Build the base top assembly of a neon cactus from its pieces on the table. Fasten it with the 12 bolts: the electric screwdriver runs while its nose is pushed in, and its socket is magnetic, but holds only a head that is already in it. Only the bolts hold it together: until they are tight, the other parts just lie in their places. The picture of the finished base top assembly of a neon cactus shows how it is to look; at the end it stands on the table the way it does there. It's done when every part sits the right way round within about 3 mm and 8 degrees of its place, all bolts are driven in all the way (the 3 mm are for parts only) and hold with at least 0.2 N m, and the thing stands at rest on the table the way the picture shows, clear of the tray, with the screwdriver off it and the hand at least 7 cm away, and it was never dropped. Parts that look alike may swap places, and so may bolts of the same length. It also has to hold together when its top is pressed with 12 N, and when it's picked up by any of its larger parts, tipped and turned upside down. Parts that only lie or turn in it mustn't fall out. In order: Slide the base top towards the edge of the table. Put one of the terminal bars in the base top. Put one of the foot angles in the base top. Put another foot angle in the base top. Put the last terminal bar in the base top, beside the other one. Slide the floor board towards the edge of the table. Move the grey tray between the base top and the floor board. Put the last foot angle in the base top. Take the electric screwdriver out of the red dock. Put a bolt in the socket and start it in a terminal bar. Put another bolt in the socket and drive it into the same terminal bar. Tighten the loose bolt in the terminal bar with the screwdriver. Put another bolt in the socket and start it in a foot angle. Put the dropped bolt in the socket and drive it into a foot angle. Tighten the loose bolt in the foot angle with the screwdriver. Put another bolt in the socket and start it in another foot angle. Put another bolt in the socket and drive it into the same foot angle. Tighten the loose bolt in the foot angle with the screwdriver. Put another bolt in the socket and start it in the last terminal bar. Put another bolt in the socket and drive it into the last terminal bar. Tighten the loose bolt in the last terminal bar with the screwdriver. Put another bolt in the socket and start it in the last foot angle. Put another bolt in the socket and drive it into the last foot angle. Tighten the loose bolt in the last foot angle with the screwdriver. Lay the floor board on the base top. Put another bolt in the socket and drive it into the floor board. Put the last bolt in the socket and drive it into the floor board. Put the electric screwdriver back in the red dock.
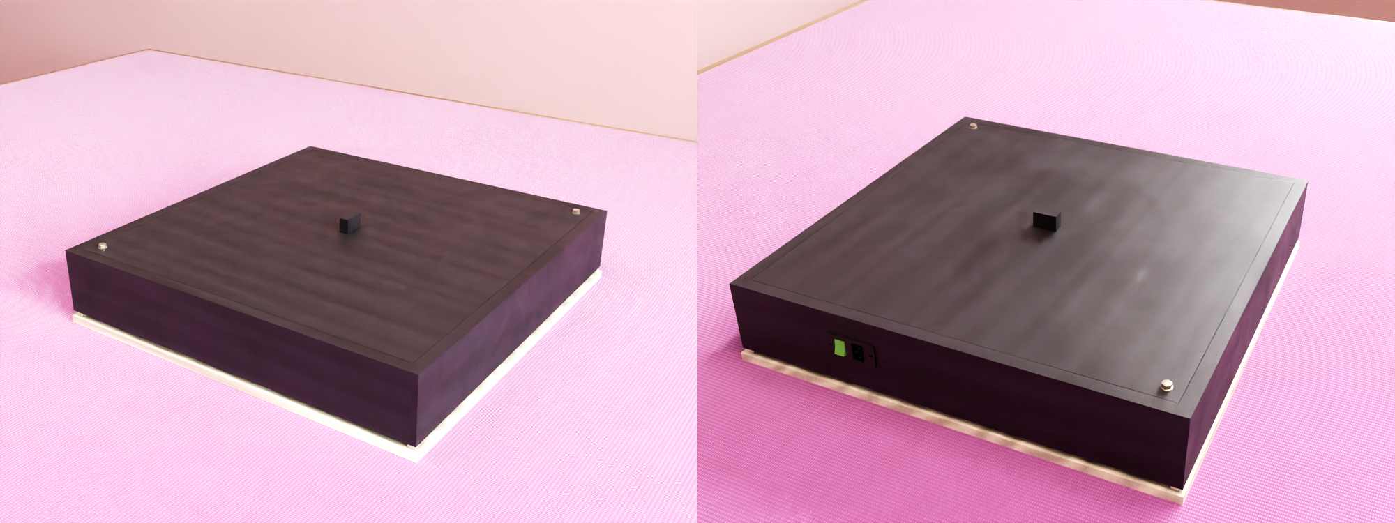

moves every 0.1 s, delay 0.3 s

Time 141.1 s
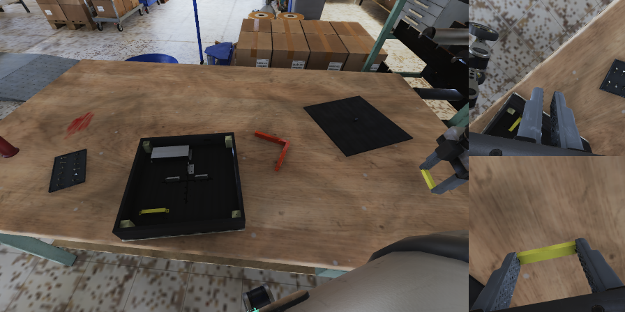C550 R618608319501600501485501401062e624531251 L391571292499600499451500587010e371518223 E480550

R448500495500481501500e500503515
R448500495500481501500
R449500496500481500500
R449500495500481500500
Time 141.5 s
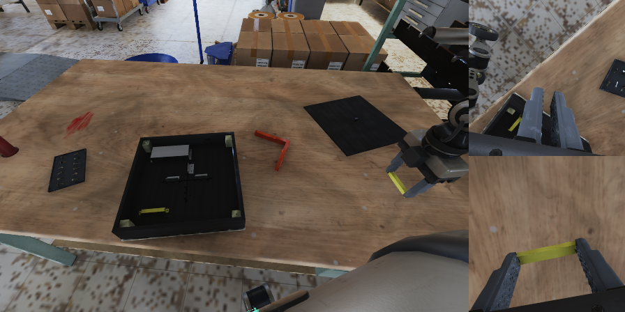C550 R594607317500600500518500402062e624530256 L391571292499600499451500587010e371517223 E480550

R449500495500481501500
R450501495500480501500
R450501495500480500500
R450501495499481500500
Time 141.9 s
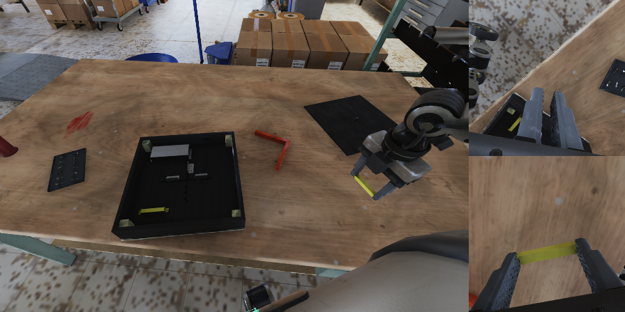C550 R574607315500600500541500409062e623531269 L391570292499600499451500587010e371517223 E480550

R449500495500481500500
R449500494500481501500e471506550
R449500494500481501500
R449499495500481500500
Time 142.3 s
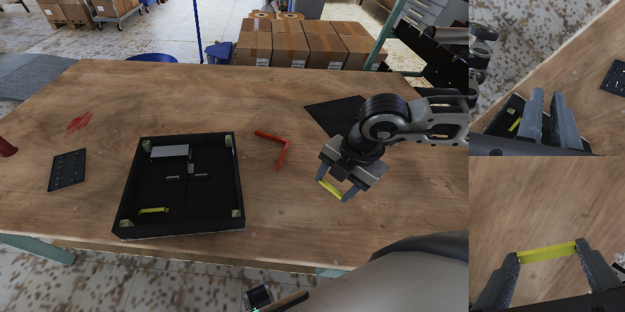C550 R553607314500600500566500425062e615534289 L391570292499600499451500587010e371517223 E480550

R449499494500481500500
R450498495500481500500
R450498495500481501500
R450499495500481501500
